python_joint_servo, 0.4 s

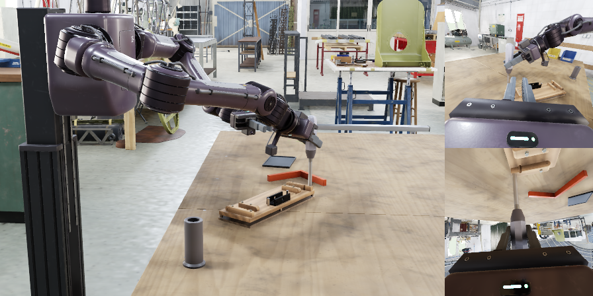R joints 74 37 -89 89 -22 -8 80, 651 12 925, 55 64 -53, -76 65 -1, 29. L joints 79 69 -122 113 28 13 -111, 519 115 944, 58 -81 -10, -81 -59 0, 13. Torso joints 689. Base. Camera 556 -1563 1265, -10 97 -22, 99 10 0
right.servo_j([1.299, 0.645, -1.553, 1.550, -0.390, -0.133, 1.393])
right.gripper.move(0.029)
left.servo_j([1.383, 1.205, -2.135, 1.972, 0.493, 0.225, -1.937])
left.gripper.move(0.013)
torso.move(0.689)
base.move(0.000, 0.000, 0.000)

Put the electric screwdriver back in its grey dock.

right.servo_j([1.261, 0.681, -1.543, 1.574, -0.326, -0.112, 1.373])
right.gripper.move(0.000)
left.servo_j([1.384, 1.205, -2.135, 1.971, 0.493, 0.225, -1.938])
